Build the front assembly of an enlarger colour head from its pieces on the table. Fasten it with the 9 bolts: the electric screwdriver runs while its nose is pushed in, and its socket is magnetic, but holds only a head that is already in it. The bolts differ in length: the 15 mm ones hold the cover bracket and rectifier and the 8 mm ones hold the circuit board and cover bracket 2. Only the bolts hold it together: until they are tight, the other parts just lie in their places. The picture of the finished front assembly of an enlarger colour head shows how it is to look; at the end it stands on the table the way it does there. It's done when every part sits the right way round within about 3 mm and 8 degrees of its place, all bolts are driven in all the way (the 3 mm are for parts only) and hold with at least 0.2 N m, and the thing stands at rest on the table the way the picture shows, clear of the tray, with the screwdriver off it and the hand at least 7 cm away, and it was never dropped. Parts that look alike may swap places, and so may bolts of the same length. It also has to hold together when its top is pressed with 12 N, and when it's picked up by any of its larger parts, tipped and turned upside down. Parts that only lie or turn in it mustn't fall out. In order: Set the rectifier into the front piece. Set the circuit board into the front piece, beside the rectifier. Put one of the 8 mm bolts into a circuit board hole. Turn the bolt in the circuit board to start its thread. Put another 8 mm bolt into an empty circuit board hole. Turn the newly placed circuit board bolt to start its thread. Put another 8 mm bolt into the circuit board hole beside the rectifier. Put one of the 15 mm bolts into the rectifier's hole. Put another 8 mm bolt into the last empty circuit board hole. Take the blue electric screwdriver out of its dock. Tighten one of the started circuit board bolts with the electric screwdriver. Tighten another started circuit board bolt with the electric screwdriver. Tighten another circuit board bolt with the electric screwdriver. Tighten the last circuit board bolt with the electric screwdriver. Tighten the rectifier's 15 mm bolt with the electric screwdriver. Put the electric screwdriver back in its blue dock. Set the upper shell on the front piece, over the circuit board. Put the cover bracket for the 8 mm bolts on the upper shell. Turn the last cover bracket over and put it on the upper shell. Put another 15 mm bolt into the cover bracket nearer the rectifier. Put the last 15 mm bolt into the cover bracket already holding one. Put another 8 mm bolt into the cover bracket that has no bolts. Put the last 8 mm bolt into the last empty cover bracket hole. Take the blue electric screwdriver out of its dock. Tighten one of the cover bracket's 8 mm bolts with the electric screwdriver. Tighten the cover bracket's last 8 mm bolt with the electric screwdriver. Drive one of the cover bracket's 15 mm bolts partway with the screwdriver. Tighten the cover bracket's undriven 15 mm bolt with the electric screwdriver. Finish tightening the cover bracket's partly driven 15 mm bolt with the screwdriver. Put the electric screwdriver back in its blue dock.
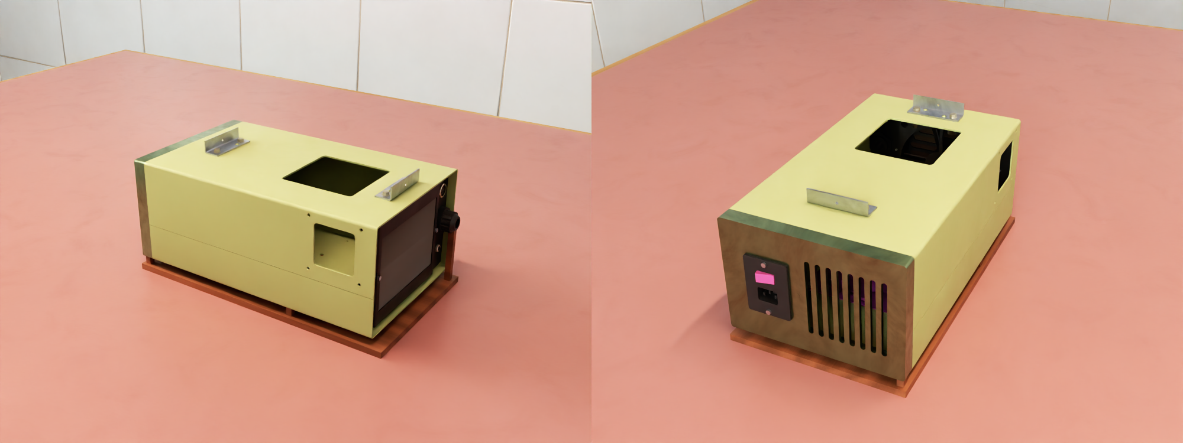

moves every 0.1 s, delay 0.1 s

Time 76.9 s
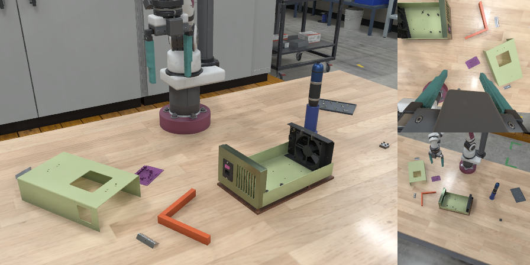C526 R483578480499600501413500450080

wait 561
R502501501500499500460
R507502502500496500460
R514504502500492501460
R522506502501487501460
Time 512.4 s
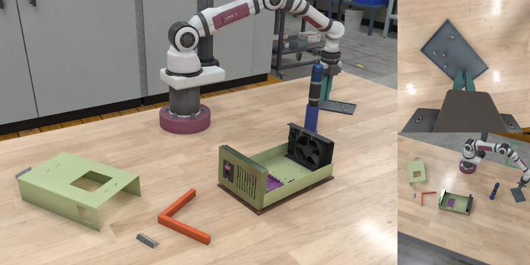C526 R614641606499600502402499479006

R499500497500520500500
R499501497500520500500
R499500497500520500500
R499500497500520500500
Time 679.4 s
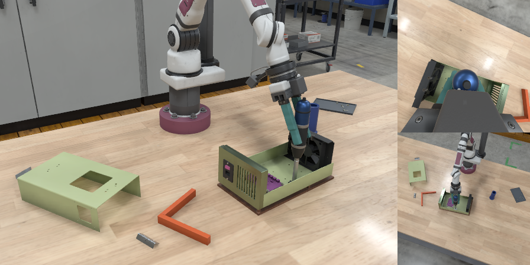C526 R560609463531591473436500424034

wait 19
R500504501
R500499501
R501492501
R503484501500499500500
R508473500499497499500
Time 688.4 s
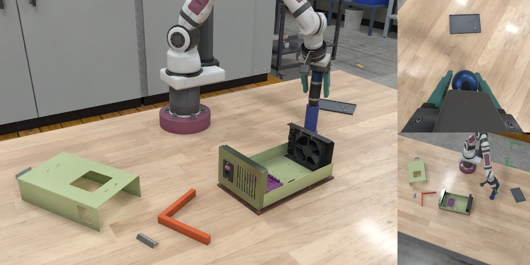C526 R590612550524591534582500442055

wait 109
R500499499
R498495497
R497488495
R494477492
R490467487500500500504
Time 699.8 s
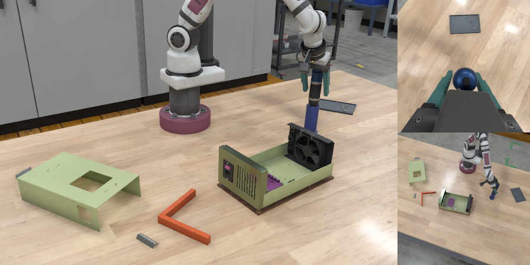C526 R589609549524591534582500442055

R485464482500501501500
R480467477500503502497
R471479473500506504500
R463492469500508505500
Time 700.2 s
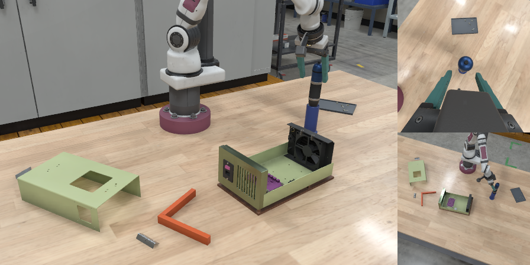C526 R583595540524591533580501440055

R459503467500510506500
R458506466500511506500
R457507466500512506500
R456507467500512506500
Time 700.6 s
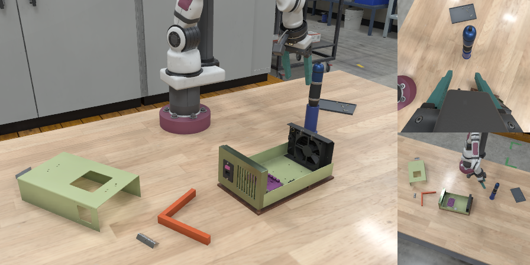C526 R567596527523592530570506429055

R455508467499511506500
R454508467499511506500
R454508468499512506500
R454508469499512506500
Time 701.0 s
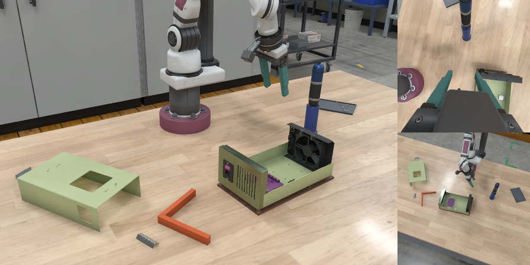C526 R549598513522594527557510418055

R454508469499512507500
R453508468499511507500
R452508469499511506500
R452508470499512506500
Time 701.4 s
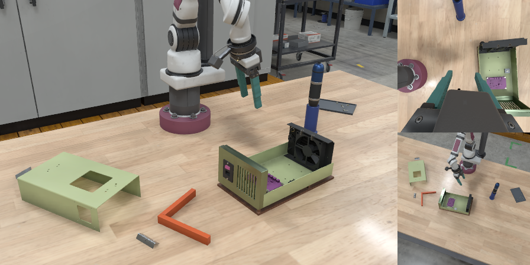C526 R530601500520595523542513410055

R452508470499512506500
R453509469499512506500
R453509470498511505500
R454509471498511505500
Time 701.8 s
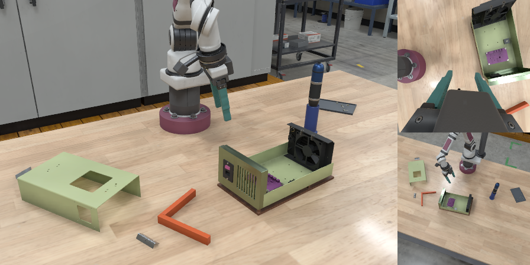C526 R511605488517596520525515404055

R453508470498512506500
R452508470499512506500
R450508471498512505500
R450508471498512505500
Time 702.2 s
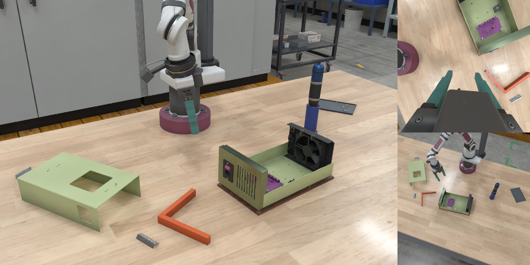C526 R492608476515598516508515401055

R451508471498512506500
R451509471498512506500
R452509472498512505500
R453508473497512505500
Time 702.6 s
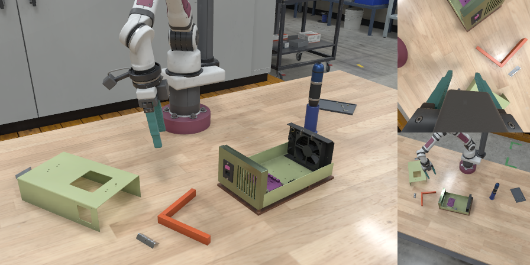C526 R472611464511599512491513401055

R452508473497512505500
R451508473497512505500
R451508473497512505500
R451508474497513506500
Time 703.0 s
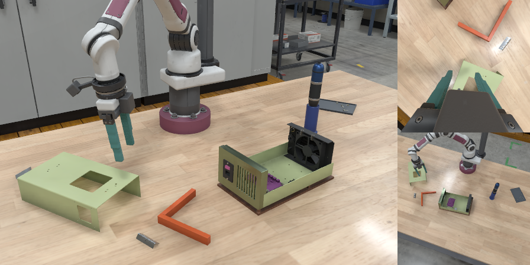C526 R453614453507599508474509404055

R451509475496513506500
R452510476496512505500
R459514479496510504500
R468519485497508504500
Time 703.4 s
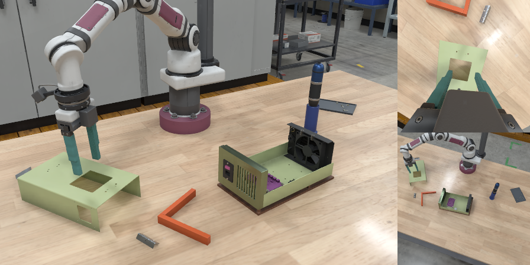C526 R434617443502600503457504410055

R480520491498505503500
R491518496
R497511498
R499505499499500501500
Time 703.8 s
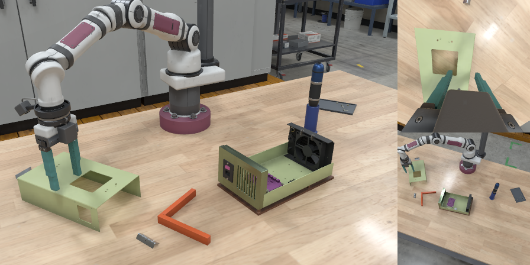C526 R427625440500600501452501412055

hold
hold
hold
hold
hold
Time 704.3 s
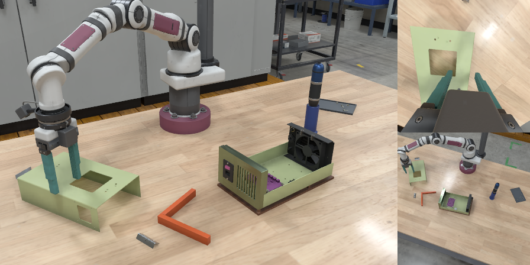C526 R427625440499600501452500412055

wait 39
R500503501
R499507502
R499514503
R499520503
R499523502
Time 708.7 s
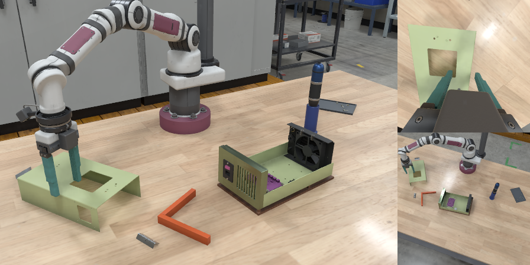C526 R427629441499600501452500412055

R499523501
R499519500
R499513500500500500460
R500506500500500500460
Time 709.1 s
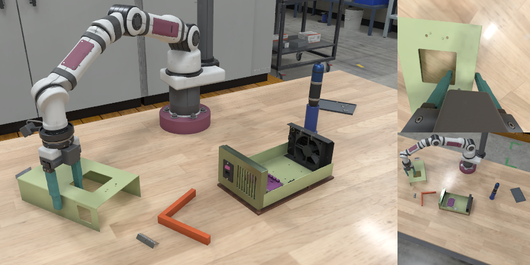C526 R426638441499600501452500412055

R500502500500500500460
hold
R500499500500500500460
R500499500500500500490
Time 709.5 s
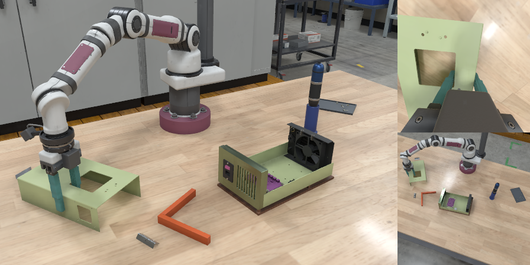C526 R426639441499600501452500412042

R500499500500500500490
R500500500500500500490
hold
hold
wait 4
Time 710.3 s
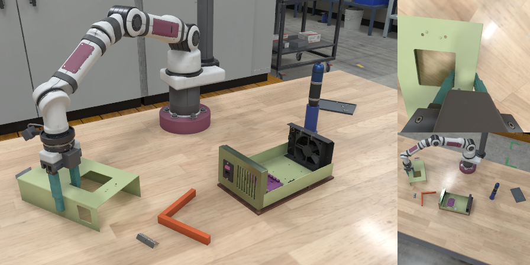C526 R426639441499600500452499412042

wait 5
R500498500
R500496500
R500491501
R500486501
R500482501502500500500
R500484501
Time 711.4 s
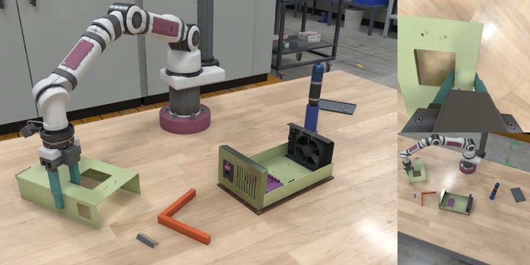C526 R426636441499600499452499412042

R500489501
hold
hold
R501498501
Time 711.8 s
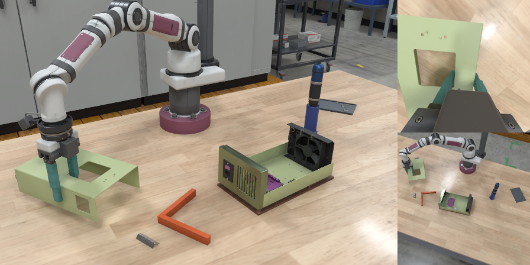C526 R426632441499600500452499412042

R501498501502500500500
hold
hold
hold
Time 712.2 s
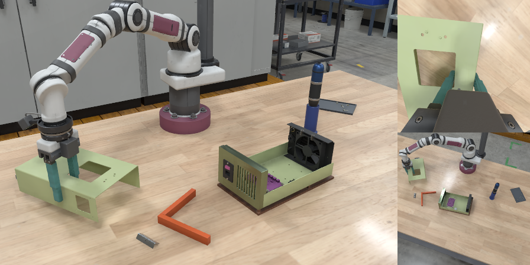C526 R426632441499600500452500412042

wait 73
R501493501
R501488501
R510483499502498499500
R522480497503495499500
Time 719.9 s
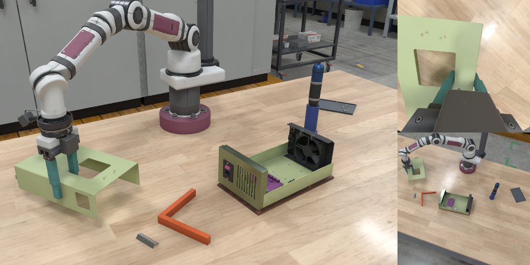C526 R428629441499600501453500412042

R536479496503492500500
R546481497502490500500
R551483498502489499500
R553485499503489499500
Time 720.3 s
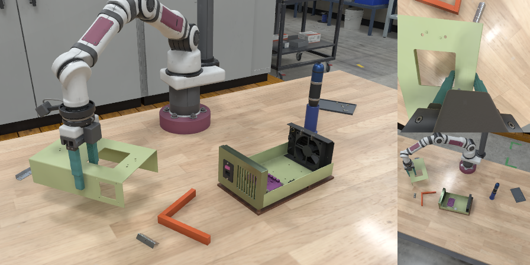C526 R445621439499600502465501406042

R553485499502488499500
R554485499502488498500
R553481502502487497500
R552478505503486497500
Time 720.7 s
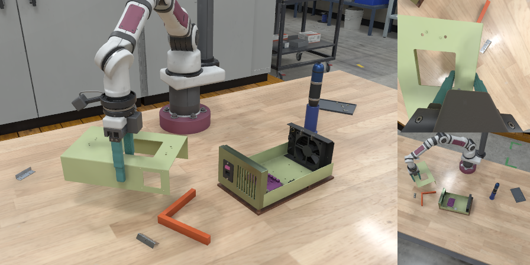C526 R466615439500600503482503402042

R550477507503485496500
R550478507503486496500
R551482507502487497500
R554487508501487498500
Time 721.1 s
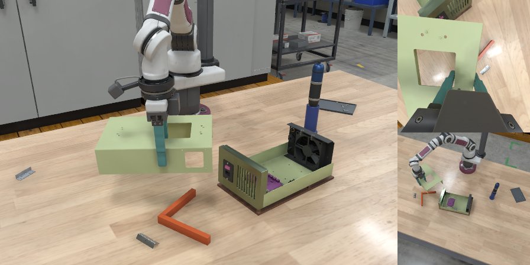C526 R487607442503600505502505400042

R555491510500488499500
R554494511499488500500
R554495513499489500500
R553495513500488500500
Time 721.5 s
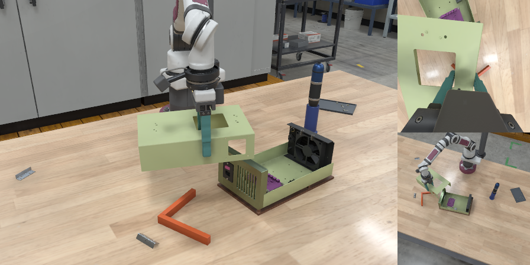C526 R509605446503600503519502402042

R552494515499488501500
R551493516498488501500
R551493518498489500500
R551493520498489499500
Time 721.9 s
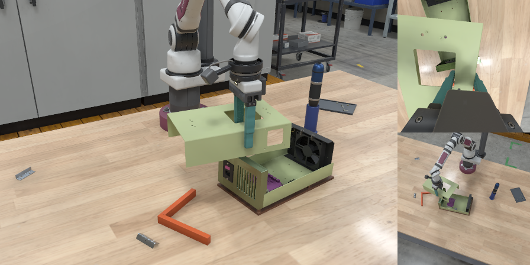C526 R530603453502600499535499406042

R551493521497488499500
R549492522497488499500
R546491522497489500500
R543491522497489500500
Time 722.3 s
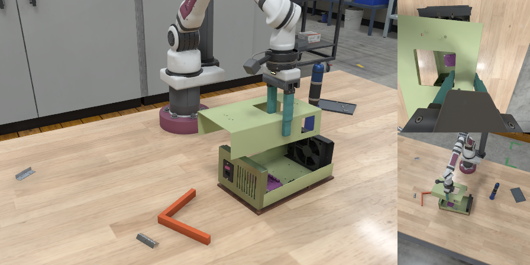C526 R550601461503600493550493414042

R535496519498491500500
R526505514499493499500
R515512509
R506514504
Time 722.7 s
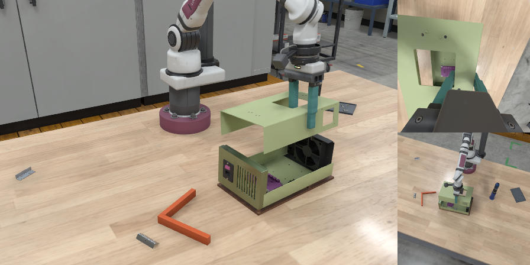C526 R561602468506599491558489419042

R501509501
R499504501
hold
R499498500500500502500
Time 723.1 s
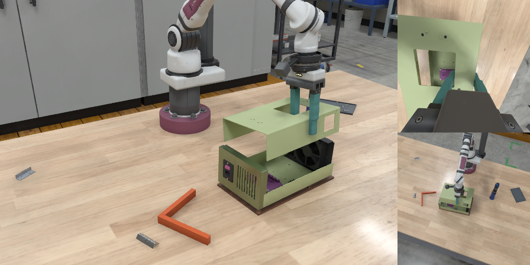C526 R562605468506599491558489419042

hold
hold
hold
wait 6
R499499501500500502500
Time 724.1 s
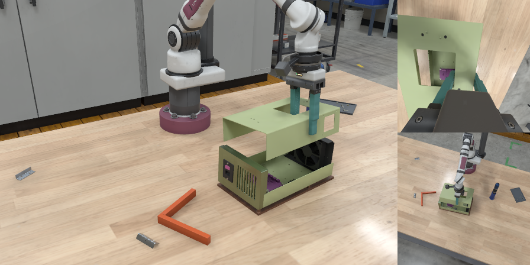C526 R562605468505599490558489419042

hold
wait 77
R500499501
R500502501
R499506502
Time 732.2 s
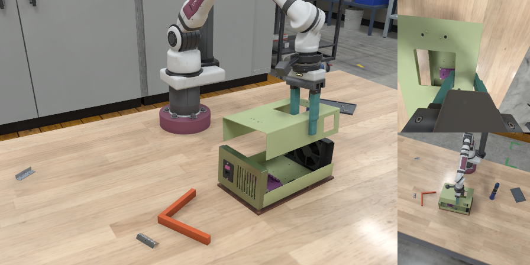C526 R562606468505599490558489419042

R499509502
R500509501
R501506500
R501503498502500502500
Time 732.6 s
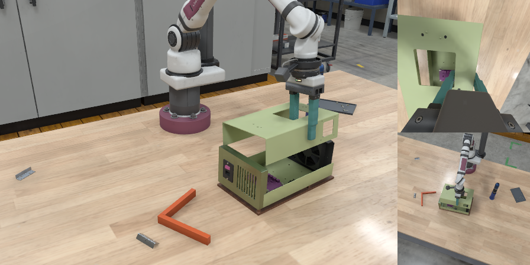C526 R562610468505599490558489419042

R501502498503500503500
R501504499503500503500
R500504499503500503500
R500505500504500503500
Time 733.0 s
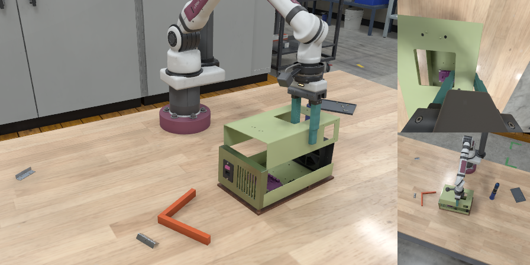C526 R563612467502600493558493419042

R500505500504501503500
R500506500503501503500
R499506500503500502500
R499505501503500502500
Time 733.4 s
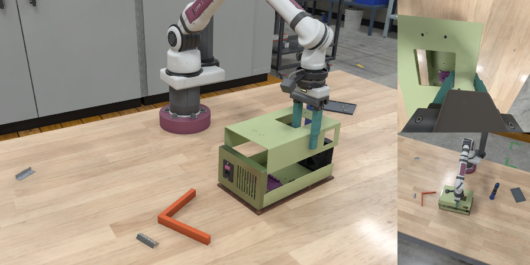C526 R563615467499600497558498419042

R499502501
hold
hold
hold
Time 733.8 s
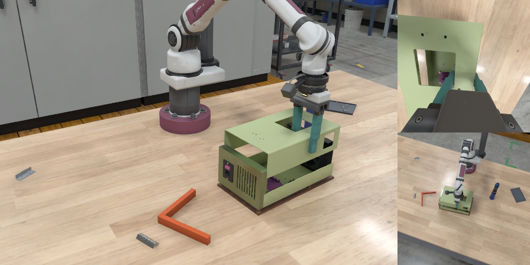C526 R563616467499600498558499419042

R499498501
hold
hold
hold
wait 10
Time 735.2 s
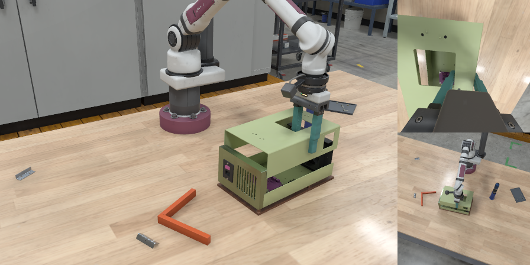C526 R563616467499600498558499419042

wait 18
R499500501
R499504501
R499507501
R499510500
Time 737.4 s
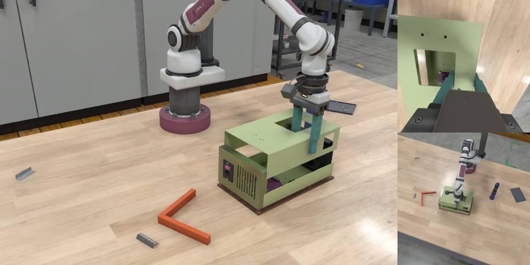C526 R563617467499600498558499419042

R498510500501501501500
R498508500
R498506500
R498506500
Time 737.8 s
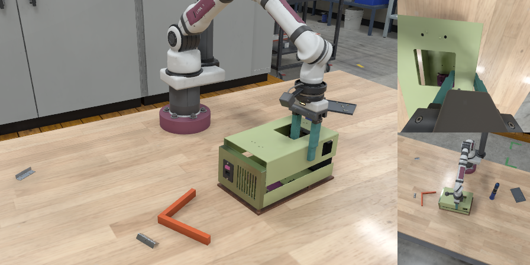C526 R562622467499600498558499419042

R498506500
R498505500
R498503500
R499503501
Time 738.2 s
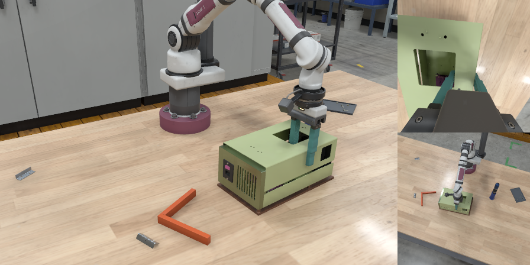C526 R562625466499600498558499419042

R499503501
R499503501
hold
hold
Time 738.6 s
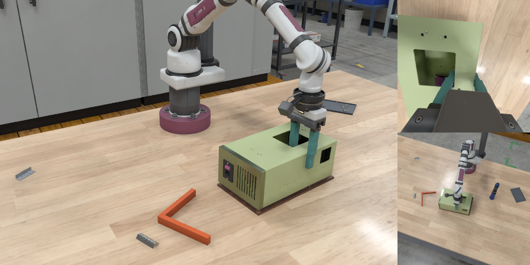C526 R562626466499600498558499419042

hold
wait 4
R499503500500500499514
R499503500500500499512
hold
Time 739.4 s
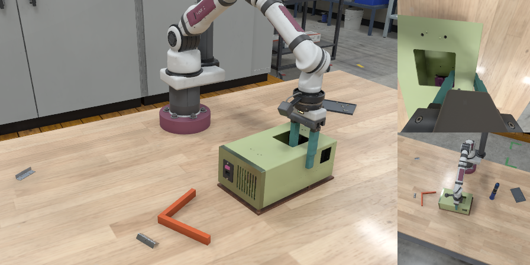C526 R562626466500600498558499419047

hold
hold
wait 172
R499496501
R499490501
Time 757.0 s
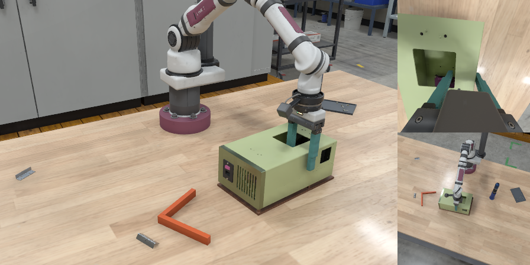C526 R561626466500600498558499419054

R499479500
R499469499500501500510
R492465497501502500500
R482467493501504501500
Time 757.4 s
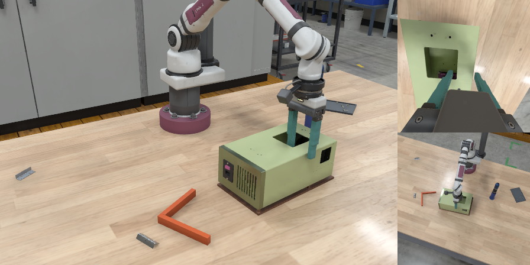C526 R560615466500600498557499418056

R469476490502506501500
R458487488504508501500
R450495487504509501500
R448500488504510502500
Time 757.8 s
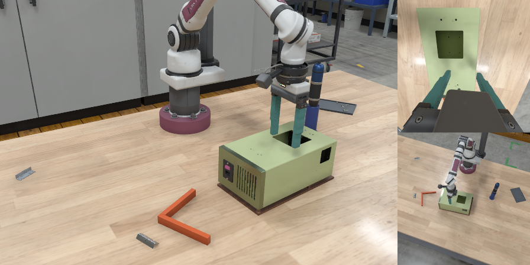C526 R545608461500600502549502413064

R447502489504510502500
R447504490504510502500
R447505491504510502500
R446506493503509502500
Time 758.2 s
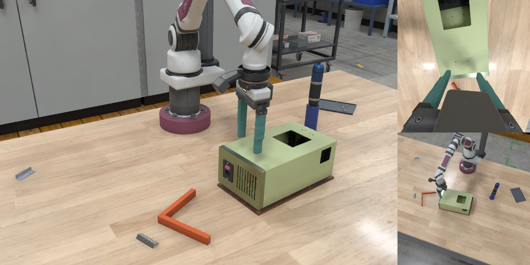C526 R524609457499600508536508407064

R446507495503509502500
R447508497502510501500
R447509498502510501500
R446509498502509502500
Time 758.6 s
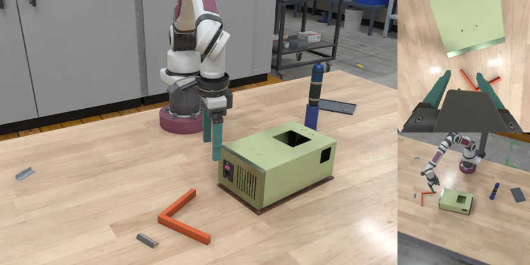C526 R502612455500599511523511403064

R446510499502509502500
R446510501501509501500
R445511503501509501500
R445510505501509501500
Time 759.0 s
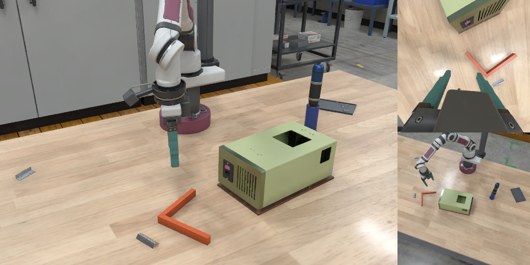C526 R480616455501599514511513401064

R445509506501510502500
R446508508500510502500
R447509509500509501500
R448509510500509501500
